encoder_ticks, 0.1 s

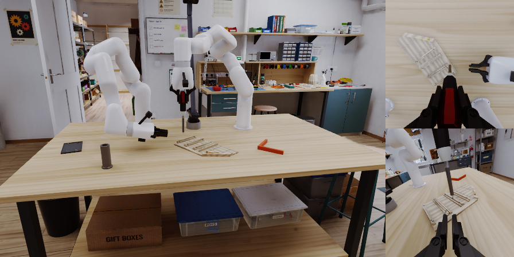R joints 111 -28 -136 147 54 70 -149, 362 -226 853, 0 98 -17, 98 -3 -18, 8. L joints -69 -32 107 90 31 80 35, 373 -122 1031, 1 1 -100, 0 -100 -1, 28. Camera 1562 -283 1245, -94 17 -30, 17 98 0
3312,1724,495,3719,2659,2845,354,8,1261,1680,3265,3077,2396,2962,2449,28

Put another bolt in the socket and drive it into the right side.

3299,1782,450,3700,2595,2871,550,9,1300,1718,3235,3176,2371,2899,2421,0
